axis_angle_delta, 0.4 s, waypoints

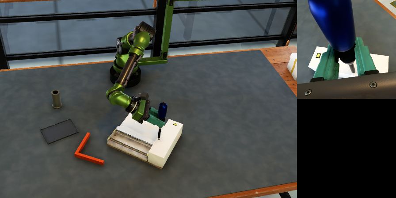R 520 48 192, 30 83 -47, 94 -34 0, 29. Camera 1477 -307 1243, -70 21 -68, 23 97 7

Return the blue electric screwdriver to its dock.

position: 0.0 0.0 0.0; rotation: 0.79 -0.58 -0.22 0.1; gripper: 0.0
